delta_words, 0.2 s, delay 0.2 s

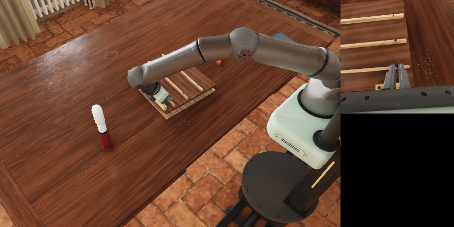R -10 884 810, 45 83 33, 59 0 -80, 6. Base. Camera 963, 0 77 63, 100 0 0

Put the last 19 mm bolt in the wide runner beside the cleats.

R left 1 down 2 tipaway 0 close 6 B500500500
